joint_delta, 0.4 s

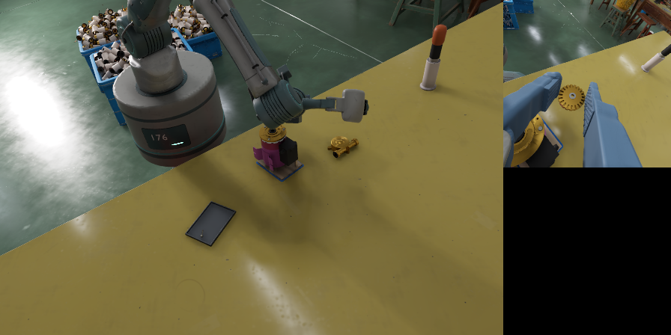R joints -39 44 90 44 86 33, 312 447 168, -78 26 -57, 27 96 7, 38. Torso joints 109. Base. Camera 1142 394 781, -70 -10 -71, -1 99 -13

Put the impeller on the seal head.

R600500506477511480495 B500500500
